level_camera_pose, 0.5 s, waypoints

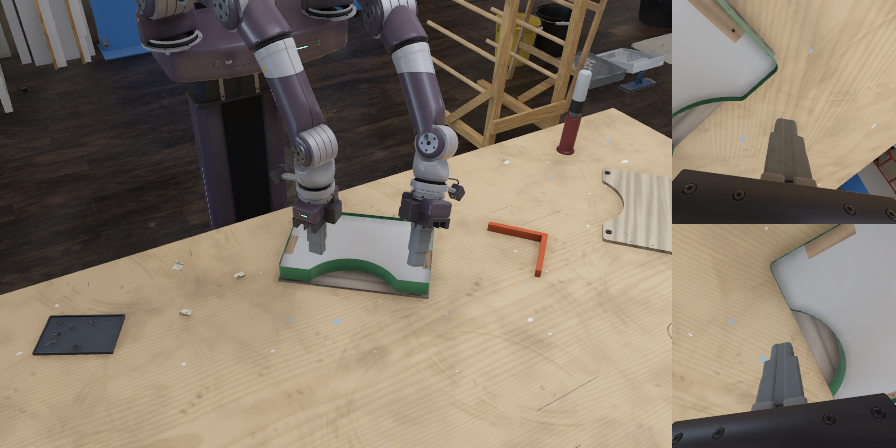R -42 773 909, 0 100 0, 44 0 90, 0. L 148 784 882, -14 89 -43, 50 -31 -81, 0. Base. Camera 899, 0 62 78, 100 1 0
R490693477500600500544500590000 L537696470486589457550469419000 B500500500

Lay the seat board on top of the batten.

R500693478500600499532500595000 L545693464482582446487444418000
